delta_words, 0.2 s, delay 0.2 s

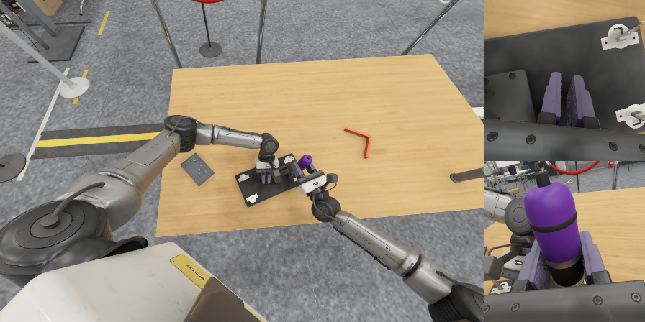R 219 565 210, -38 0 93, 93 0 38, 36. L 108 709 191, 3 77 -64, -100 0 -4, 11. Base. Head 34 68. Camera 1504, 0 93 37, 100 0 0

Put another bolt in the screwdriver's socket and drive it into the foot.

R down 5 tipaway 0 close 36 L down 4 tipaway 0 close 1 B500500500
